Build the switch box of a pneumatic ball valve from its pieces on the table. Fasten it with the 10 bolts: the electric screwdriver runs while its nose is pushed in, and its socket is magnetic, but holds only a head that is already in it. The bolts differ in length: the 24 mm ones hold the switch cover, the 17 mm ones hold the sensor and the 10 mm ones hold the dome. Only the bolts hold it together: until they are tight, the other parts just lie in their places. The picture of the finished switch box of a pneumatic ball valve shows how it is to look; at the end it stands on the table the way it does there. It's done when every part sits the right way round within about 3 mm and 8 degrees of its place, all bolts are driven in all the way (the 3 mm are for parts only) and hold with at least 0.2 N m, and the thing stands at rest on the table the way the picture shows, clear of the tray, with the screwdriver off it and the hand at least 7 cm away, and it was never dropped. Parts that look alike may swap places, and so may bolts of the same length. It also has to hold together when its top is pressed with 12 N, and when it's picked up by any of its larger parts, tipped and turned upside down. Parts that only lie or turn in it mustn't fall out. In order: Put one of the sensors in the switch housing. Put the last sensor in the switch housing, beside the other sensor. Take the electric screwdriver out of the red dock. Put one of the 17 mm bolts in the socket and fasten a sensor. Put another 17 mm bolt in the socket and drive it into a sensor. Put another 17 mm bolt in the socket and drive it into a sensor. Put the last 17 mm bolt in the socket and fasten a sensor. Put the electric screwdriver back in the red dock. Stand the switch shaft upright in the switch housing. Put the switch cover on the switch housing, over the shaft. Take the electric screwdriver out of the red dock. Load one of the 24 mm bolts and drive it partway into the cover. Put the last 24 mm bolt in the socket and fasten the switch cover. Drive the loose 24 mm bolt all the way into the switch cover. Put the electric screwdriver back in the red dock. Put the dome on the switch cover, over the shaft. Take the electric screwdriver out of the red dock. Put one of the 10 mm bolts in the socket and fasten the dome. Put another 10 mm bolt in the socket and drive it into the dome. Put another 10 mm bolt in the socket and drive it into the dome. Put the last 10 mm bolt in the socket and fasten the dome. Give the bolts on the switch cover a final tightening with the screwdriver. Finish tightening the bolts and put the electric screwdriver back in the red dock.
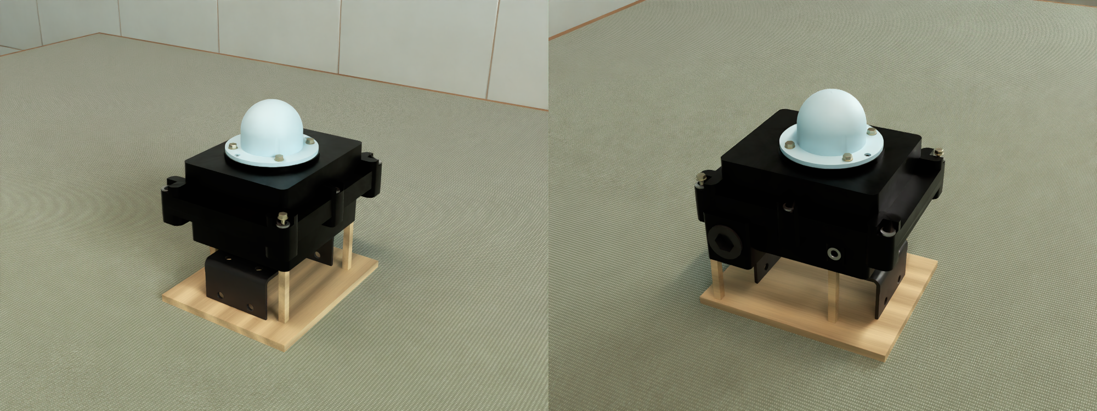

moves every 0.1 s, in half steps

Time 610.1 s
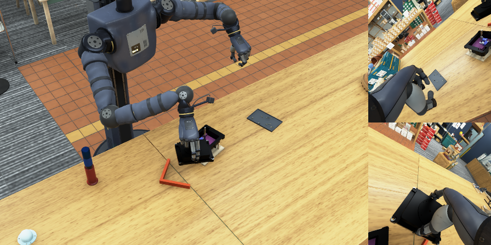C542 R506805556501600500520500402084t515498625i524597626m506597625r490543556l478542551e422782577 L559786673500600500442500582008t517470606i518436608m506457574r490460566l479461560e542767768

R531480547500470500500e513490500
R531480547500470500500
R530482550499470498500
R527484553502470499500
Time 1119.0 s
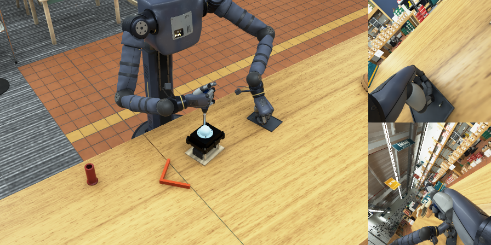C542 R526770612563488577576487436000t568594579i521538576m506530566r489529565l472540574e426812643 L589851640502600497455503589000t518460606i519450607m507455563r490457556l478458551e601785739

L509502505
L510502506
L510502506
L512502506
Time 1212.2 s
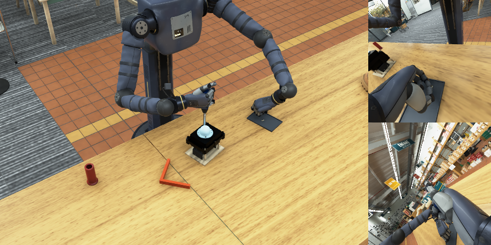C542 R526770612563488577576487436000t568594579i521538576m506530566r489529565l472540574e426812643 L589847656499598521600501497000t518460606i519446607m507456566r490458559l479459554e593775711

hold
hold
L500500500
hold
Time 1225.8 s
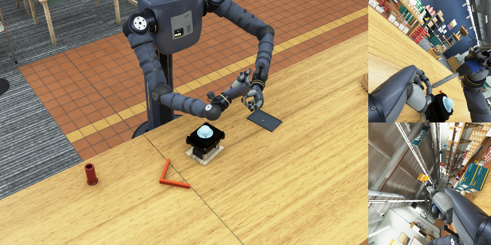C542 R557754618519455587592479469000t568594579i521538576m506530566r489529565l472540574e470803639 L562805619419511443442487580000t518459605i519447607m507456566r490458559l479459554e601787743

L500498500502510504500
L500498500504516505500e481530498
L500500500505518506500
L501498497503520507500
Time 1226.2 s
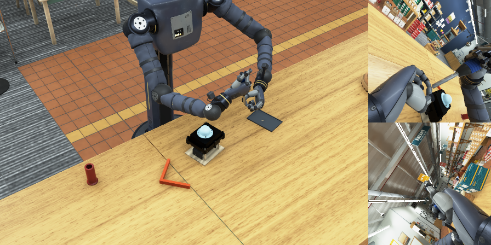C542 R557754618519455587592479469000t568594579i521538576m505530566r489529565l472540574e471803639 L562804619413510451450483585000t518459605i519447607m507456566r490458559l479459554e598792743

L499500498503520507500
L500500500503520505500
L500500500503520505500
L500498500503518507500
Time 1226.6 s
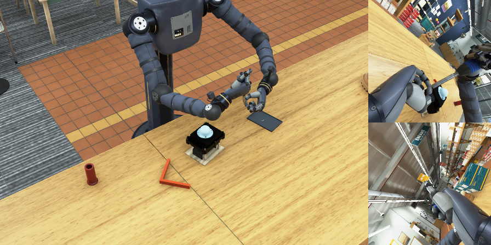C542 R557754618519455587592479469000t568594579i521538576m505530566r489529565l472540574e470803639 L562804619406506465465479591000t518459605i519447607m507456566r490458559l479459554e595795738

hold
hold
hold
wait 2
L500500500t500497498
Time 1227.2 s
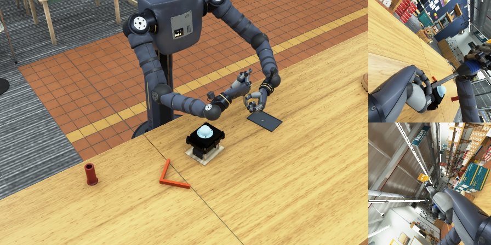C542 R557754618519455587592479469000t568594579i521538576m505530566r489529565l472540574e471803639 L562804619405505469469477592000t518459605i519447607m507456566r490458559l479459554e594795737

L500502500r500499499l500500499
L501506502i501503499m500499499
L500508504
Lr500500499
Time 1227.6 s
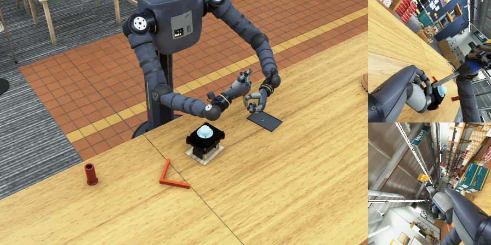C542 R557754618519455587592479469000t568594579i521538576m505530566r489529565l472540574e471803639 L562805620405505469469477592000t518459605i519447607m507455565r490458558l478459553e594795737

L499502503i500503499
Lt501497498
hold
Lt501497499
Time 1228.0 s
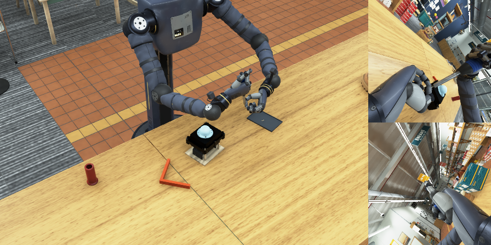C542 R557754618519455587593479469000t568594579i521538576m505530566r489528565l472540574e470803638 L562806620405505469469477592000t518458604i519447608m507455565r490458558l478459553e594795737

hold
Lt500498500
Li501503498
hold
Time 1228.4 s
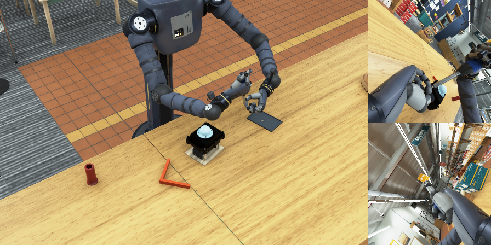C542 R557754618519455587593479469000t567594579i521538576m505530566r489528565l472540574e470803638 L562806620405505469469477592000t518458605i519447608m507455565r490458558l478459553e594795737

hold
hold
hold
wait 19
L500500500t500502500i499499499m500501503r500500502l500500502
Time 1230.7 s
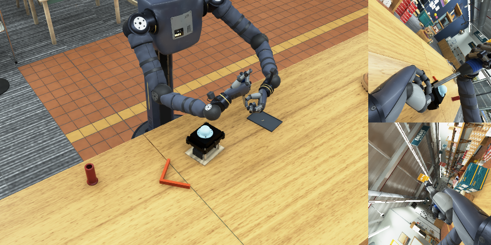C542 R557754618520455587593479469000t567594579i521538576m505530566r489528565l472540574e470803638 L562806620405505469469477592000t518458605i520447607m507455565r490458558l478459553e594795737

R499498503 Lt500507501i499494500m500501507r500502507l501503503
Lt500509502i499492501m500501508r500501505l501502506
R499498503499500498500 Li499494501
Lr500500502
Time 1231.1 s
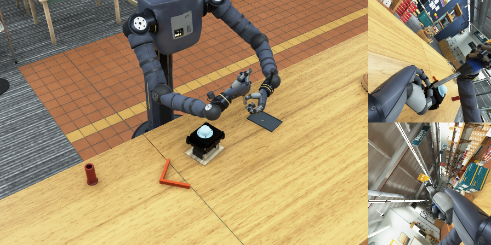C542 R557754619519455587592479468000t567594579i521538576m505530566r489528565l472540574e470803639 L562806620405505469469477592002t518466606i518440608m507457573r490459563l479461558e594795737

Lt500501500m500500501r500500502
Ll500500501
L506500504r500500502
R498500501 L522504509e507494506
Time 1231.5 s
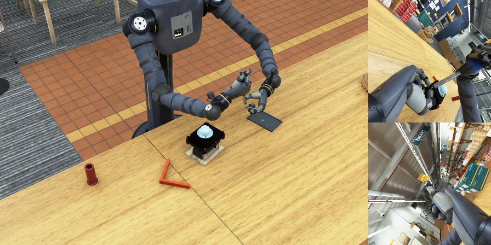C542 R557754619519455587592478468000t567594579i521538576m505530566r489528565l472540574e471803639 L563806620405505469469477592004t518467606i518440608m507457574r490459566l479461559e594795737

R496494500498502501500 L535508512502500499500
R487480495495504504500 L536510510503500496500
R470476488490508507500 L520512504505498491500
R447486476484512512500 L491512495512494483500
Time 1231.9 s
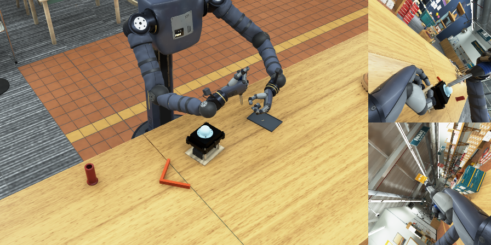C542 R553751617525460588592480465000t567594579i521538576m505530566r489528565l472540574e467803637 L569809622406510468467476591004t518467606i518440608m507457574r490459566l479461559e596793738

R432502468479518517500e419500470 L471510490517490479500
R427514468475520518500 L464508488519488475500
R428526470475520518500 L464506488521488475500
R434534472476518516500 L464504488518488474500
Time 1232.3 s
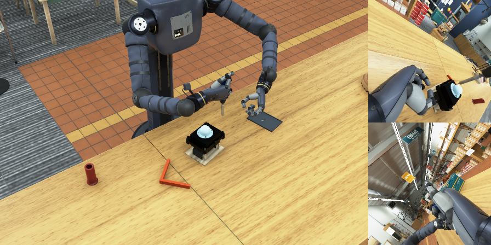C542 R538756609542480588588486455000t567594579i521538576m505530566r489528565l472540574e449803632 L561811618413532464454470584004t518467606i518440608m507457574r490459566l479461559e603781736

R447542476480514514500 L466504489518488476500e528394456
R470550488488508508500 L468504493518490478500
R487552495495504503500 L472506493516492482500
R496546500 L481504493511492486500e493482475
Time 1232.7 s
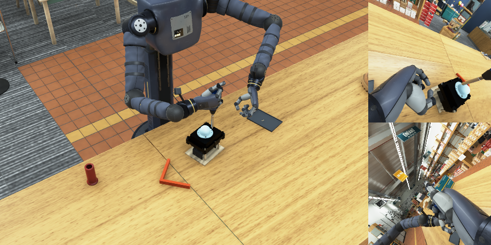C542 R532768606548489587586487450000t567594579i521538576m505530566r489528565l472540574e439805633 L555813616421549462444469577004t518467606i518440608m507457574r490459566l479461559e606764728

R499530503 L488502494506494490500
R499512503
hold
hold
hold
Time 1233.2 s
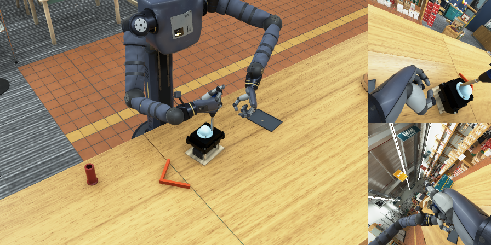C542 R532770607548489587586487451000t567594579i521538576m505530566r489528565l472540574e439806635 L554813616424552462442469575004t518467606i518440608m507457574r490459566l479461559e605764726

hold
hold
R498498501498500501500
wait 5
R501500502
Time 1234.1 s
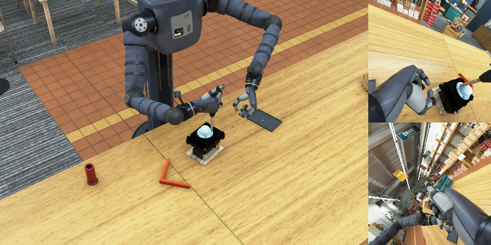C542 R532770607548489587586487451000t567594579i521538576m505530566r489528565l472540574e439806635 L554813616423552462442469575004t518467606i518440608m507457574r490459566l479461559e605764726

hold
hold
hold
hold
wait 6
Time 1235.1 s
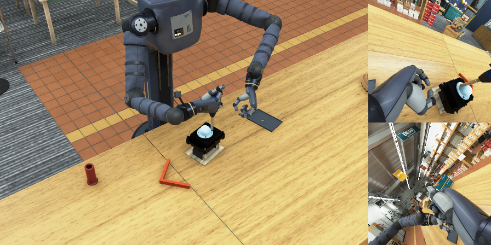C542 R532771607548489587586487451000t567594579i521538576m505530566r489528565l472540574e439806635 L554813616423552462442469575004t518467606i518440608m507457574r490459566l479461559e605764726

hold
hold
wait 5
R497502499
R496506497
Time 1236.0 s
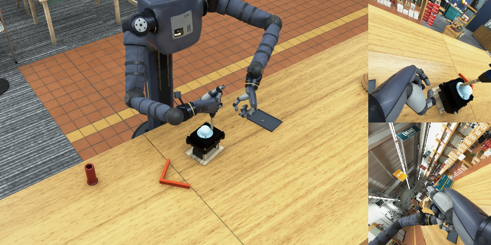C542 R531771607548489587586487451000t567594579i521538576m505530566r489528565l472540574e439806635 L554813616423552462442469575004t518467606i518440608m507457574r490459566l479461559e605764726

hold
hold
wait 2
R499498503499500503500
hold
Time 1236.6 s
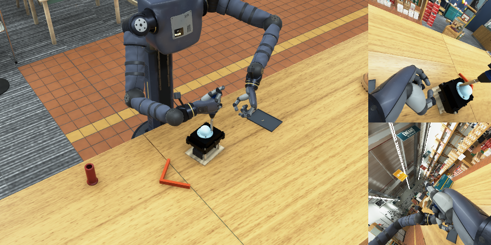C542 R531771606548489587586487451000t567594579i521537576m505530566r489528565l472540574e439806635 L554813616423552462442469575004t518467606i518440608m507457574r490459566l479461559e605764726

hold
Ri501500495
hold
hold
Rm500502494
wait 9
R500500500
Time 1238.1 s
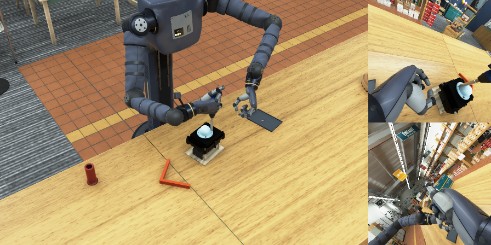C542 R531772606548489587586487451000t568594579i522537575m505530566r489528565l472540574e439806635 L554813616423552462442469575004t518467606i518440608m507457574r490459566l479461559e605764726

R501504502
R499504503
hold
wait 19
R500500500
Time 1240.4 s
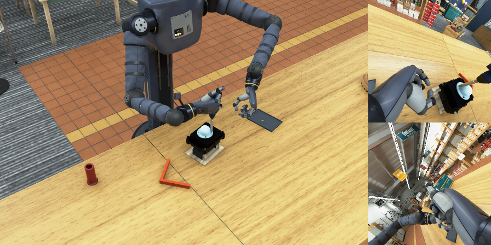C542 R531772607548489587586487451000t568594579i522537575m505530566r489528565l472540574e439807635 L554813616423552462442469575004t518467606i518440608m507457574r490459566l479461559e605764726

R500502500
hold
R501502502
R501502502
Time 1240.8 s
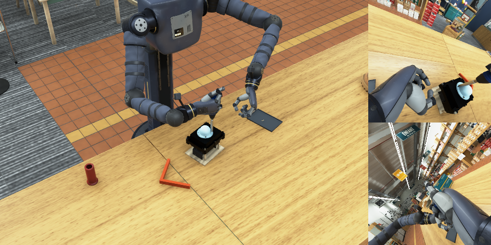C542 R532773607548489587586487451000t568594579i522537575m505530566r489528565l472540574e439807635 L554813616423552462442469575004t518467606i518440608m507457574r490459566l479461559e605764726

R501502502
R501502502
hold
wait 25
R500504500
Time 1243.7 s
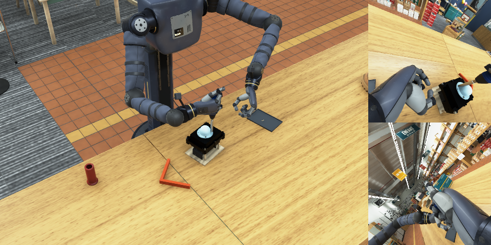C542 R532773607548490587586487451000t568594579i522537575m505530566r489528565l472540574e439807635 L554813616423552462442469575004t518467606i518440608m507457574r490459566l479461559e605764726

R501510502
R501512502
R501512502
R501512502
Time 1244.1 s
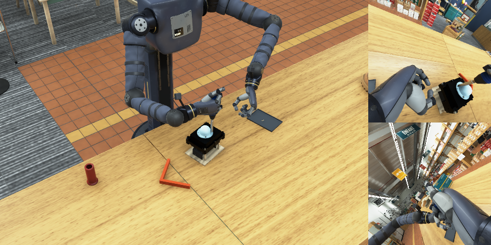C542 R532775607548491587586487451000t568594579i522537575m506530566r489528565l472540574e439807636 L554813616424552462442469575004t518467606i518440608m507457574r490459566l479461559e605764726

R501512502
R501512502
R503512501
R502512499
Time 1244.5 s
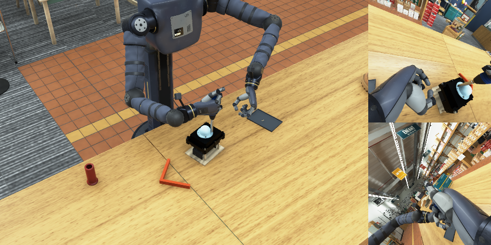C542 R532775608548492587586486451000t568594579i522537575m506530566r489528565l472540574e439807636 L554813616424552462442469575004t518467606i518440608m507457574r490459566l479461559e605764726

hold
hold
hold
hold
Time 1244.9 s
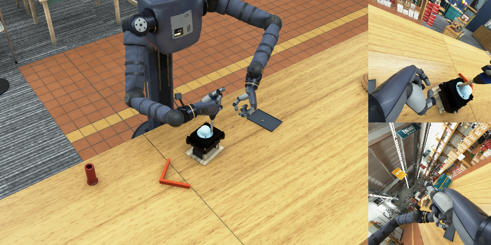C542 R532775608548492587586486451000t568594579i522537575m506530566r489528565l472540574e439807636 L554813616424552462442469575004t518467606i518440608m507457574r490459566l479461559e605764726

R500512500e513518514
R500514500 L504504500504498498500t500495500i501505500
L512510507507494497500
R501514497 L522514514512488492500i501505500
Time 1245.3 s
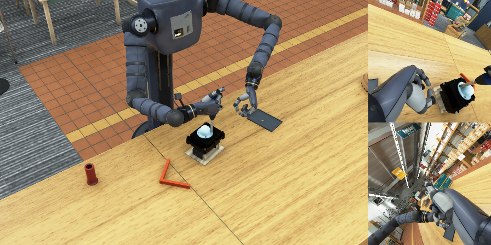C542 R532776608548492587586486451000t568594579i522537575m506530566r489528565l472540574e441809637 L555814617425554462440468573000t518463607i519443608m507457574r490459566l479461559e605764726

L531520519516484488500i500505500
L535520523520480486500t500499500i500505500
L538520524522478485500t500499500e504484505
L536518525523476483500t500497500
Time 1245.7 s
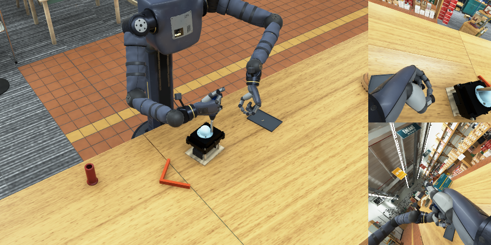C542 R532776608548492587586486451000t568594579i522537575m506530566r489528565l472540574e441808637 L563818622436566460427465559000t518462607i519448609m507457574r490459566l479461559e606763729

R501514497 L536518525523476483500t500496500i500501499
L533518522524476484500t500499499i500502499
L534516520524478484500t500497497i501504497m500500498r500500498l500499498
R501514497 L532518520523478483500i501505497m500500497r500500497l501500497
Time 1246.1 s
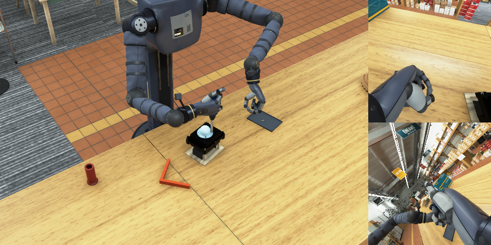C542 R532776608548492587586486451000t568594579i522537575m506530566r489528565l472540574e441808637 L571822628453580462414467538000t517460606i519449608m507457573r490459566l478461559e606760727

L531522519523476483500m500500497r500500497l501499497e492486473
R501514497 L530524517523476483500m500500497r500500497l501499497
R501514497 L529524515525478484500m500500497r500500497l500500498
L527524516525478484500m500500497r500500497l500500498
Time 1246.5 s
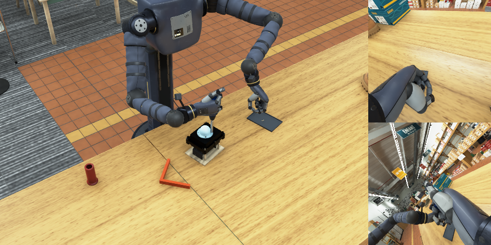C542 R532776608548492587586486451000t568594579i522537575m506530566r489528565l472540574e441809637 L579827633469590470405474517000t517460606i519449608m507457569r490459562l479460555e604758721

L527526516523476483500m500500497r500500497l500500498
R501514497 L527528516523476483500m500500497l500499498
L528532518523476483500r500499498
Ri500500495r499501495l500500497 L528536518523478483500m500499498r500499498l500499499
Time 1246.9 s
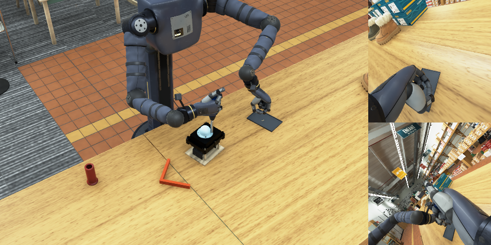C542 R532776608548492587586486452000t568594579i522537575m506529565r489528565l472540574e441809637 L585834637486597482401485496000t517460606i519449608m507456566r490459559l478460553e600759714

L527538516524478484500
L525540515524478484500r500499499e468516460
L521544512521478483500
L514544507516482486500
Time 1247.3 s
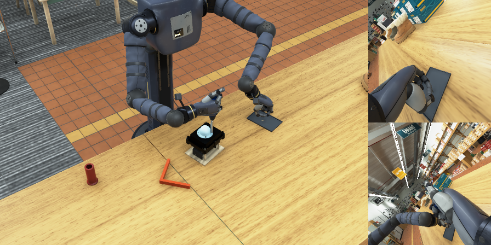C542 R532776608548492587586486451000t568594579i522537575m506529565r489528565l472540574e441809637 L591842642499600497402499478000t517460606i519449608m507455565r490458558l478459552e593764706

L508542503510490493500
L503532501
L502514499
hold
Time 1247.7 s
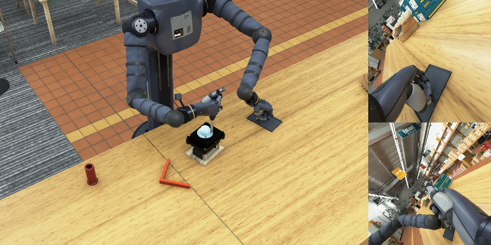C542 R532776608548492587586486451000t568594579i522537575m506529565r489528565l472540574e441809637 L592849643502600502404503474000t517460606i519449608m507455565r490458558l478459552e590768704

R501516497
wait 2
R500514496
R498510492
R498498492
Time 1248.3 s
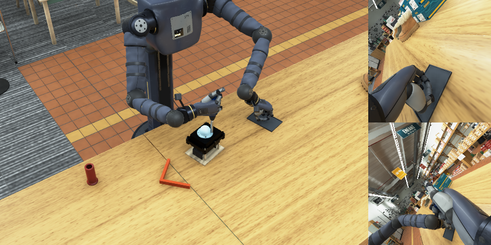C542 R532776608548492587586486451000t568594579i522537575m506529565r489528565l472540574e441809637 L592849643503600502404503474000t517460606i519449608m507455565r490458558l478459552e590768704

R499478494
R498470496
R497470499
R498480501
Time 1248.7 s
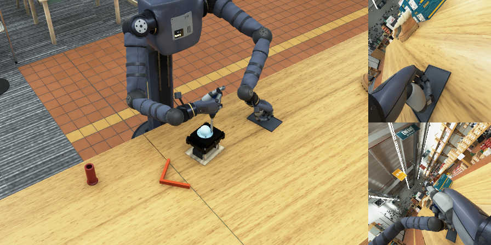C542 R532772607548490587586487451000t568594579i522537575m505529565r489528564l472540574e441808636 L593849642502600502404503474000t517460606i519449608m507455565r490458558l478459552e590768704

hold
hold
hold
hold
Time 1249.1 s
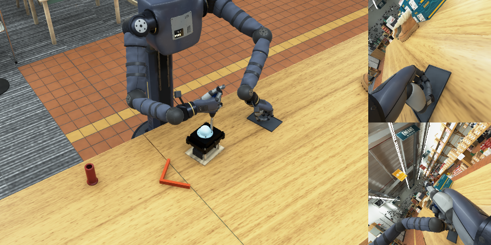C542 R532771607548489587586488451000t568594579i522537575m505529565r489528564l472540574e441808635 L593849642502600502404503474000t517460606i519449608m507455565r490458558l478459552e590768704

R499498503
hold
hold
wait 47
Lt501496498
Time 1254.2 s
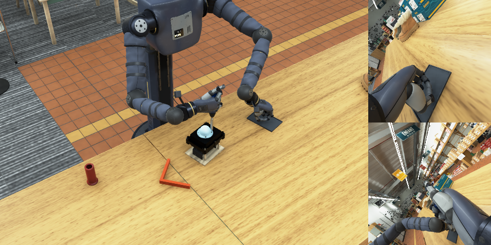C542 R532770607548489587586487451000t568594579i522537575m505529565r489528564l472540574e441808635 L593849642502600502404503474000t517460606i519449608m507455565r490458558l478459552e590768704

L501508502499498498500t501494497i501506496m500500499r500499499l500500499
L502516504
L501516506499498498500l500499499
L499508507m500500499r499500499
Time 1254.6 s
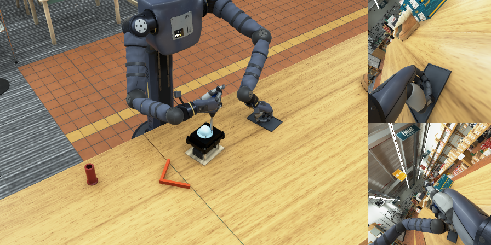C542 R532770607548489587586487451000t568594579i522537575m505529565r489528564l472540574e441808635 L593852643504600502404504472000t517460606i519449608m507455564r490457557l478458551e589769704

L498504510
L497502512
L497502512i501505497
L497502512
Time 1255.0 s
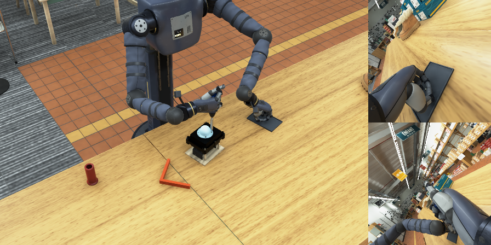C542 R532770607548489587586487451000t568594579i522537575m505529565r489528564l472540574e441808635 L592852645504600501404504472000t517460606i519450607m507455563r489457556l478458551e590770705

L495500513
L495500513e504494505
L497500512
L497500512
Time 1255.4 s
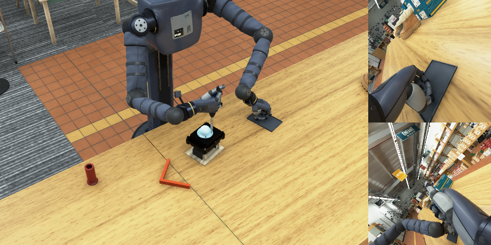C542 R532770607548489587586487451000t568594579i522537575m505529565r489528564l472540574e441807636 L591852648504600501404504472000t517460606i519450607m507455563r489457556l478458551e592769707

L497500512
L496500511
L497496508
L498486505
